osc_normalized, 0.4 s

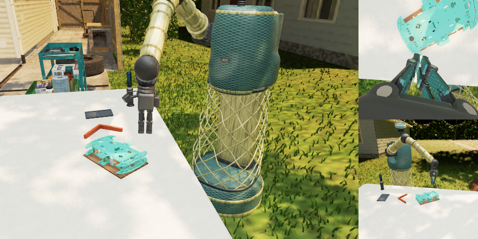R 923 21 153, 3 -4 -100, -78 -63 0, 6. Base. Camera 1633 641 599, -77 -50 -40, -56 83 3

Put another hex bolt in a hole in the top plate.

[0.001, -0.001, -0.036, 0.000, 0.000, 0.000, 1.00, 0.000, 0.000, 0.000]
